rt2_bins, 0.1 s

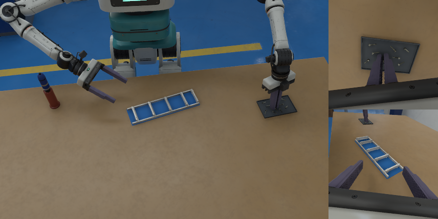R 391 -93 854, 33 85 -42, 93 -36 0, 109. L 447 580 776, 11 6 -99, -45 89 0, 6. Base. Camera 1350 150 1920, -62 -3 -78, 1 100 -5

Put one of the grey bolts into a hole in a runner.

0 128 128 128 128 128 128 37 128 128 132 128 128 128 255 128 128 128
